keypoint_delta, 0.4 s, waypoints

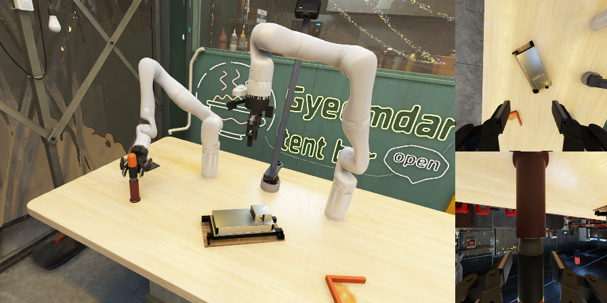R -358 582 980, 7 26 -96, 100 0 7, 61. L 108 312 805, 0 100 1, 27 -1 96, 66. Camera 1484, 3 42 91, 100 -8 0

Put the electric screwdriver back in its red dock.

R499499506494500499506500500
